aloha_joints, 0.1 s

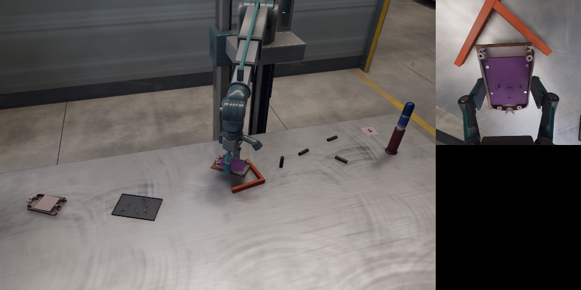R joints 26 81 145 96 0 -81 104, 672 -305 63, 0 1 -100, 76 -65 0, 71. Torso joints 670. Base. Camera 1570 -610 888, -76 21 -62, 26 97 1
[0.456, 1.413, 0.145, 0.096, 0.001, -1.412, 1.823, 0.74, 0.670, 0.000, 0.000, 0.000]

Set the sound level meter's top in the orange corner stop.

[0.445, 1.414, 0.142, 0.094, 0.002, -1.411, 2.044, 0.64, 0.670, 0.000, 0.000, 0.000]
